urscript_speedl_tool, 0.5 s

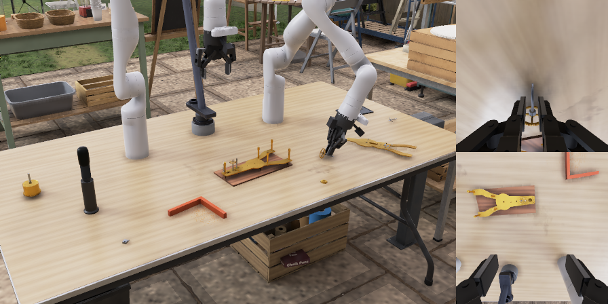R -45 502 1641, 0 100 0, -85 0 -52, 85. L 388 840 1753, -36 93 -6, 16 0 -99, 16. Camera 876, 0 44 90, 100 1 0

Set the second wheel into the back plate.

speedl(in_tool([0.000, 0.000, 0.000, 0.00, 0.00, 0.00]), a=5) # right
rq_move(0) # right
speedl(in_tool([0.001, 0.001, 0.013, 0.00, 0.00, 0.00]), a=5) # left
rq_move(206) # left
